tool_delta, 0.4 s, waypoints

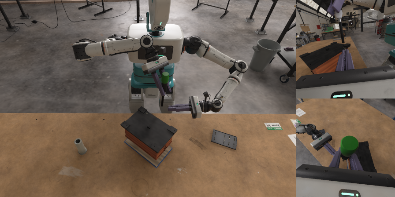R 101 647 667, 39 76 -52, -79 0 -61, 30. L 139 796 684, -99 10 -1, -1 0 100, 2. Base. Camera 1767, 1 72 69, 100 -2 0

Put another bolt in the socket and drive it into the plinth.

R517466508506501494471 L499500500500500500499 B500500500
